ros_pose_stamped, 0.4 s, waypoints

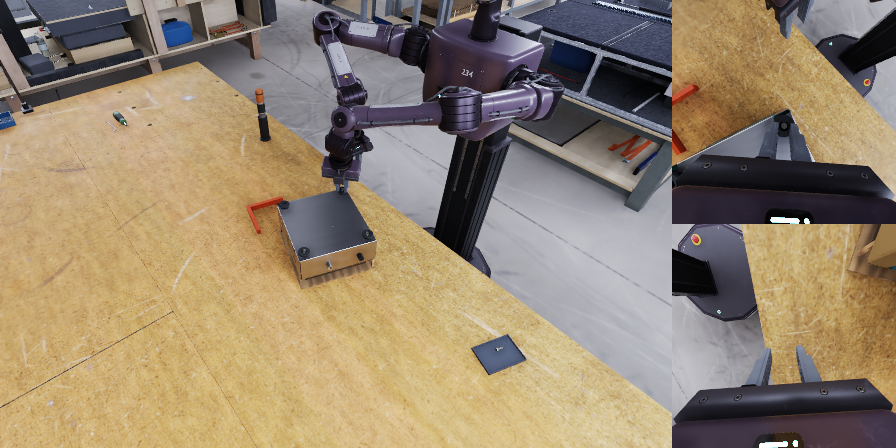R 336 -220 844, -1 0 -100, 100 -4 -1, 34. L 486 -99 913, -20 -19 -96, -64 77 -1, 15. Base. Camera 1139 682 1748, -45 -56 -70, -78 63 0
right_pose: {position: {x: 0.3355, y: -0.2202, z: 0.8440}, orientation: {x: -0.720, y: -0.694, z: 0.003, w: 0.002}}
right_gripper: {position: 0.0344}
left_pose: {position: {x: 0.4855, y: -0.0990, z: 0.9129}, orientation: {x: 0.338, y: -0.931, z: 0.053, w: 0.129}}
left_gripper: {position: 0.0154}
base: {forward: 0.0000, left: 0.0000, turn_left: 0.000}

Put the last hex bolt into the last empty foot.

right_pose: {position: {x: 0.3355, y: -0.2203, z: 0.8439}, orientation: {x: -0.720, y: -0.694, z: 0.004, w: 0.001}}
left_pose: {position: {x: 0.4839, y: -0.1036, z: 0.9529}, orientation: {x: 0.481, y: -0.868, z: 0.059, w: 0.108}}
